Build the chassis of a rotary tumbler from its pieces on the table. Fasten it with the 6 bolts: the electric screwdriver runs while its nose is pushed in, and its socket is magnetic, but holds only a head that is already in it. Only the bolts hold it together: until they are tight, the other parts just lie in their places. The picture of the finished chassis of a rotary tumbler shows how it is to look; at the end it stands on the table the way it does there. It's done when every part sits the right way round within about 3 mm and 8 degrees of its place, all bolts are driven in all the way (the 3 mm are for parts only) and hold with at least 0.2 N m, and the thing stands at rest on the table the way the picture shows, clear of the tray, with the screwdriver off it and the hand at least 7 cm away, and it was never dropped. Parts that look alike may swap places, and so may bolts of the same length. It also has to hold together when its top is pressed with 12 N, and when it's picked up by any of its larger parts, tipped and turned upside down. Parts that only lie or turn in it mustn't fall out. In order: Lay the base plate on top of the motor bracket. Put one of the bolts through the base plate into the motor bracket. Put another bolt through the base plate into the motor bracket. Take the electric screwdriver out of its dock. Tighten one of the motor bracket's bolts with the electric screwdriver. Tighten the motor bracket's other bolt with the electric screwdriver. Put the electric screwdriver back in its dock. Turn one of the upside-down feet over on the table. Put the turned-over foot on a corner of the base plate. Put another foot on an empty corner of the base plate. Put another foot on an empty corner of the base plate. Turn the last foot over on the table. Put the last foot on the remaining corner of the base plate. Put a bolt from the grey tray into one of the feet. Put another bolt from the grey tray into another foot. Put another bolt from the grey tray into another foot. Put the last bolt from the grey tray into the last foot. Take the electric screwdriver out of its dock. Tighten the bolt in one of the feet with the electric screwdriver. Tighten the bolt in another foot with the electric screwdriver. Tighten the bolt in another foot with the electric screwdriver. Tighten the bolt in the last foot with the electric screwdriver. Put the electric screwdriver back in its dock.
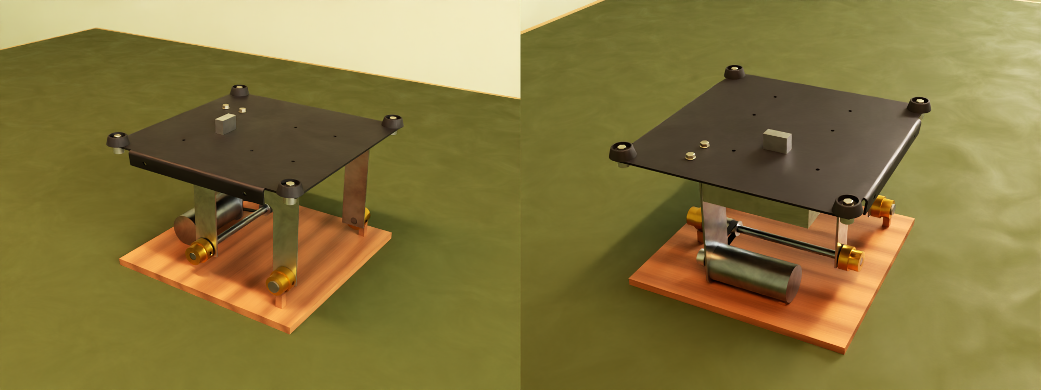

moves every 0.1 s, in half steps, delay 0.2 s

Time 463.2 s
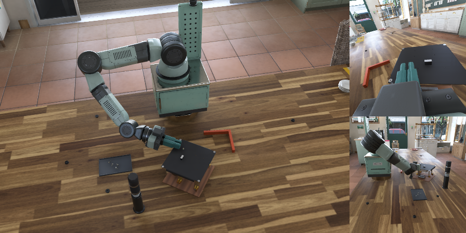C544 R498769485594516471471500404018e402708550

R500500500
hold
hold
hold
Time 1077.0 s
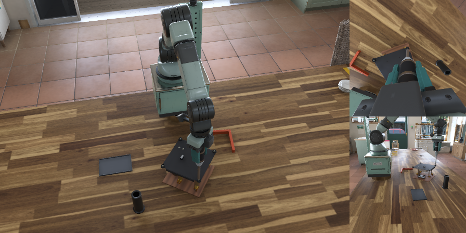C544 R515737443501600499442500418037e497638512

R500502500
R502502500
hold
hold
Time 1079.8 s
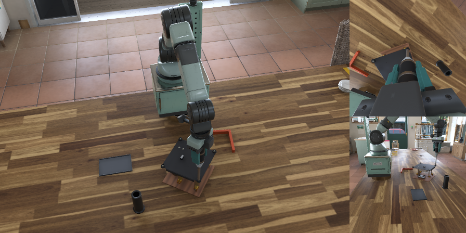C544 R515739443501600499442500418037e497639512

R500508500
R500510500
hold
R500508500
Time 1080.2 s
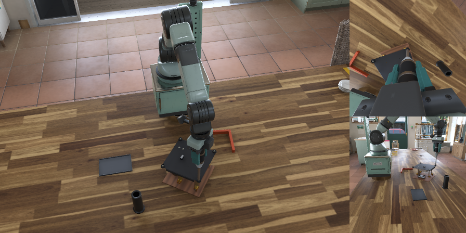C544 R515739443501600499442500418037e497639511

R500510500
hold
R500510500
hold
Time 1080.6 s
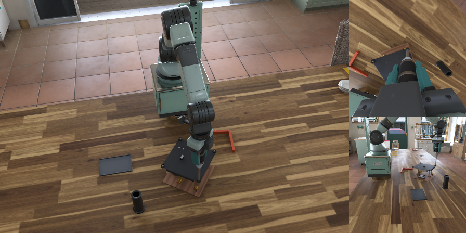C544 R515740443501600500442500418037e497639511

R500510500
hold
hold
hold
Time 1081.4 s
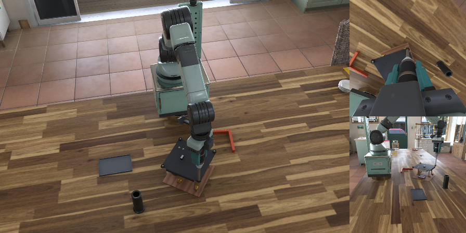C544 R515740443501600500442500418037e497639511

hold
R500510500
hold
hold
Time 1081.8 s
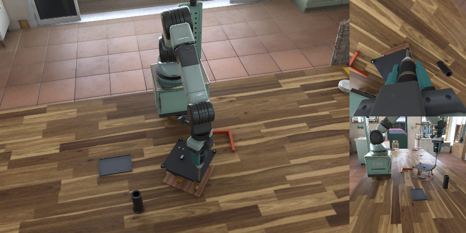C544 R515740443501600500442500418037e497640511

R500510500
hold
R500512500
hold
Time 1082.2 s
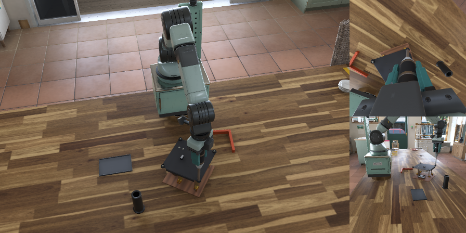C544 R515740443501600500442500418037e497640511

R500510500
hold
hold
R500510500
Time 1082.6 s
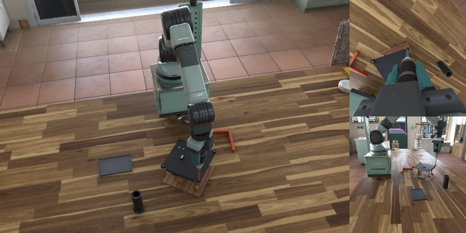C544 R515740443500600500442500418037e497640511

hold
R500512500
hold
hold
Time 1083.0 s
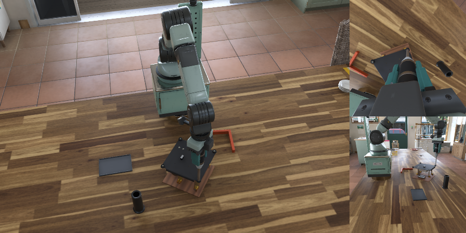C544 R515740443500600500442500418037e497640511

R500510500
hold
hold
R500510500
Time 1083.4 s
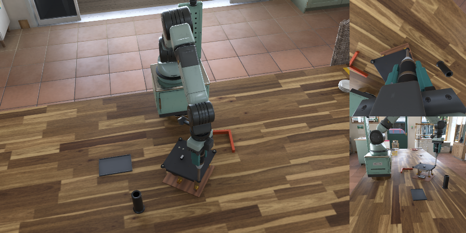C544 R515741443500600500442500418037e497640511

R500512500
hold
hold
R500510500
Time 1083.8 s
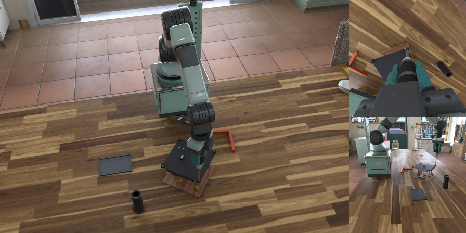C544 R515741443500600500443500418037e497640511

hold
hold
hold
hold
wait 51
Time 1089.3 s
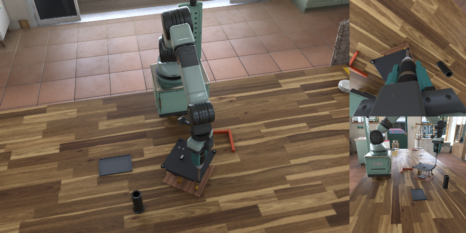C544 R515741443500600500442500418037e497640511

hold
hold
hold
hold
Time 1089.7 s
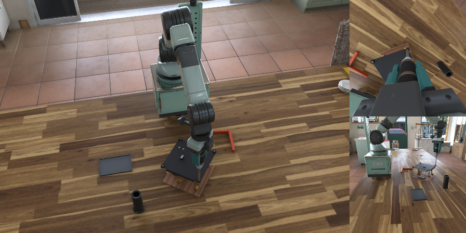C544 R515741443500600500442500418037e497640511

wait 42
R500508500
R500496500
R496480500
R479466492498506500500
R455454484500512502500
R430468474500518500500
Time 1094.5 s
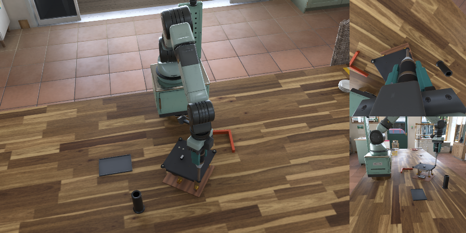C544 R514738443501600499442500418037e496638512

R412486469500524500500
R402496468500526500500
R400500472500526500500
R398500475500526500500
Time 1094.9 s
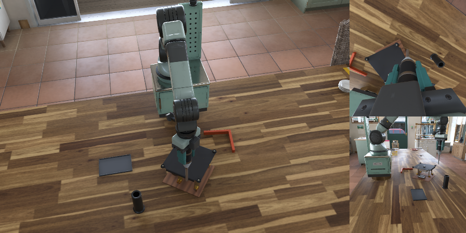C544 R498733437500600499430500428037e489640510

R399498482500524500500
R399498484500524502500
R397502487500524502500
R405510488498522500500
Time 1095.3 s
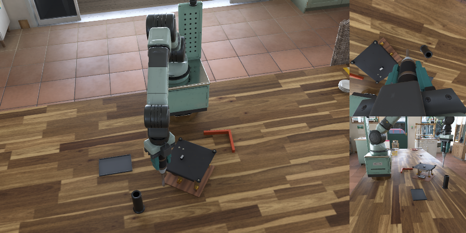C544 R476733432500600499418500443037e481644507

R414518491498520500500
R444524493500514500500
R474526496
R494516498
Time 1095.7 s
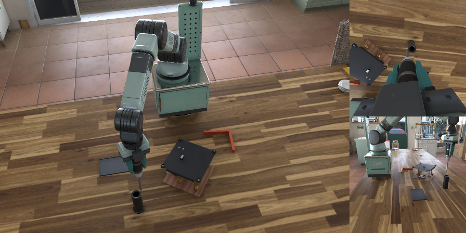C544 R456736430500600499410500457037e473649504

hold
hold
hold
R500498502
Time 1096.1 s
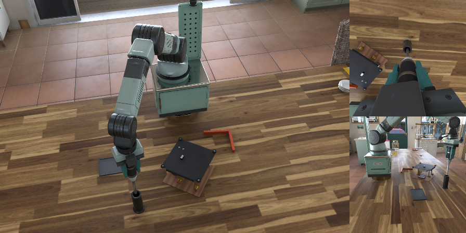C544 R454740429500600499409500458037e472650504

hold
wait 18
R500508498
R500524498
R500546498
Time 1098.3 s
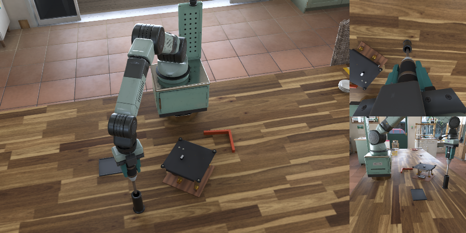C544 R454740430500600499409500458037e472650503

R500560498
R500566500
R500562500
R500554500
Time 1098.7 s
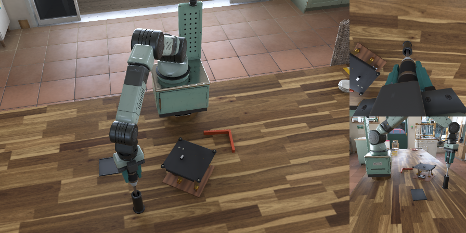C544 R454751429500600499409500458037e471656500

R500542500
R500528500
R500520500
R500514500
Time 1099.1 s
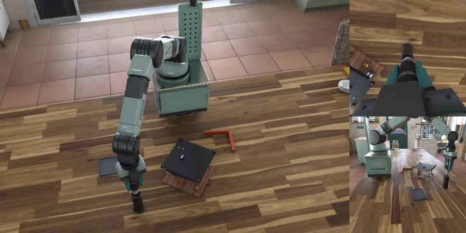C544 R454762429500600499409500458037e471661497

R500510500
R500506500
R500504500
R500502500
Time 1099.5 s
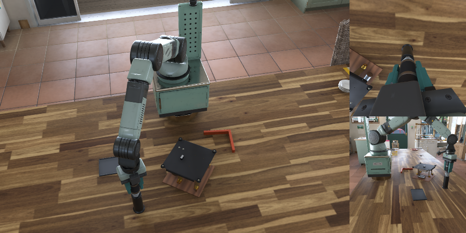C544 R454766429500600499409500458037e470662496

R500502500
hold
hold
hold
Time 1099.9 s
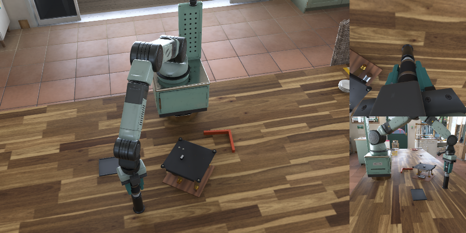C544 R454767429500600500409500458037e470662496

hold
hold
hold
hold
hold
R500502500500500500516
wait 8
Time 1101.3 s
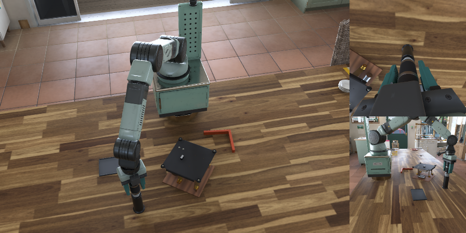C544 R454767429500600499409500458053e470663496

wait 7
R500496500
R500482500
R500462500
R502442500
R502428500
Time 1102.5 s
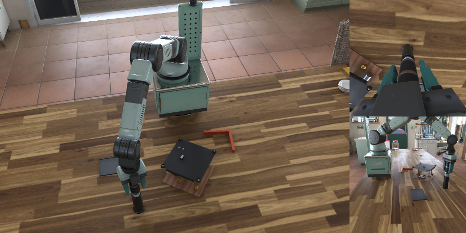C544 R454764429500600499409500458053e471660497

R500422500
R498428500
R498450500
R500468500
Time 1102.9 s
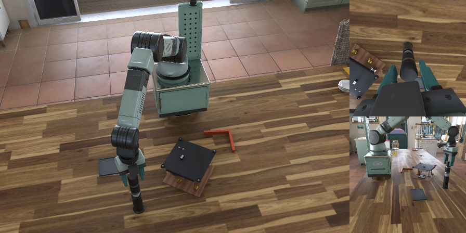C544 R454748429500600499409500458053e472653502

R500486500
hold
hold
hold
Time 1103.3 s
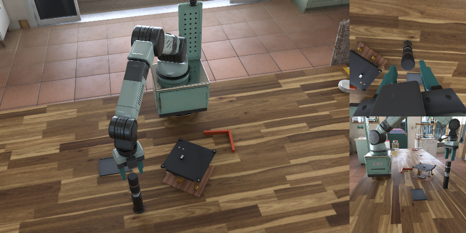C544 R454743429500600499409500458053e472651503

R500500500
hold
hold
hold
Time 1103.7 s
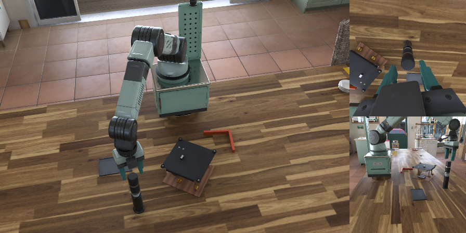C544 R454743429500600499409500458053e472651503

hold
hold
hold
hold
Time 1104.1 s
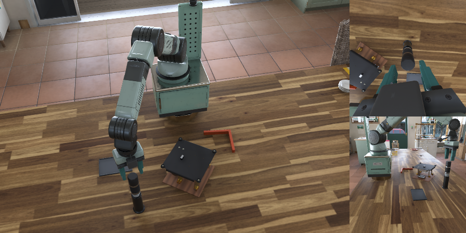C544 R454743429500600499409500458053e472651503

done
